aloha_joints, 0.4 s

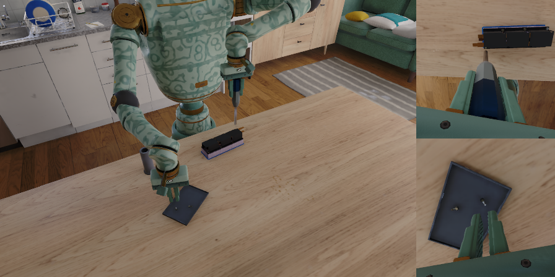R joints 48 22 -29 60 72 -113 -113, 558 -304 813, -1 0 -100, -32 -95 0, 9. L joints 108 22 -110 124 114 -84 113, 335 63 987, 0 0 -100, -19 -98 0, 29. Torso joints 359. Base. Camera 1135 -427 1517, -71 32 -63, 45 89 -5
[1.880, 0.392, -1.926, 2.166, 1.998, -1.468, 1.976, 0.26, 0.832, 0.387, -0.513, 1.045, 1.253, -1.967, -1.971, 0.08, 0.359, 0.000, 0.000, 0.000]

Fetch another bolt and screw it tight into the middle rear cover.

[1.882, 0.392, -1.925, 2.168, 2.000, -1.469, 1.977, 0.00, 0.845, 0.376, -0.554, 0.935, 1.209, -1.831, -2.277, 0.09, 0.359, 0.000, 0.000, 0.000]
